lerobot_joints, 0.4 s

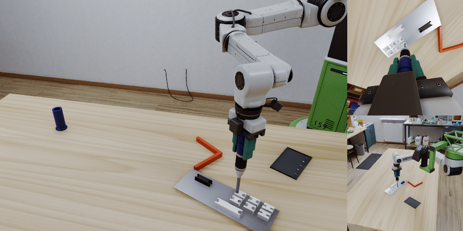R joints 31 84 -95 97 84 -85 77, 889 103 183, 0 2 -100, -19 -98 -2, 33. Torso joints 435. Base. Camera 1478 479 721, -56 -64 -53, -75 66 0
{"j1.pos": 31.5, "j2.pos": 84.4, "j3.pos": -95.2, "j4.pos": 97.5, "j5.pos": 83.8, "j6.pos": -84.7, "j7.pos": 77.4, "grip.pos": 35, "t1.pos": 434.8, "forward.pos": 0.0, "left.pos": 0.0, "turn_left.pos": 0.0}

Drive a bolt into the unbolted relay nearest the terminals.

{"j1.pos": 31.3, "j2.pos": 83.9, "j3.pos": -95.9, "j4.pos": 97.3, "j5.pos": 83.5, "j6.pos": -84.4, "j7.pos": 77.4, "grip.pos": 16, "t1.pos": 434.4, "forward.pos": 0.0, "left.pos": 0.0, "turn_left.pos": 0.0}
